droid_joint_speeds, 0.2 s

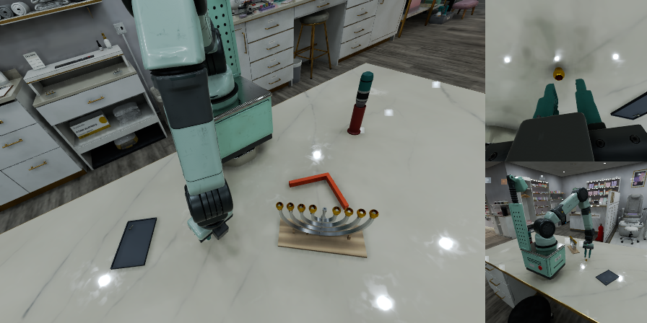R joints 23 53 -5 115 -17 30 -21, 299 -235 813, -34 -7 -94, 18 -98 0, 27. Camera 637 -253 1330, -67 29 -68, 51 84 -15

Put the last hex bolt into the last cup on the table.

[0.32, -0.26, -0.02, 0.53, -0.55, -0.80, -0.67, 0.71]
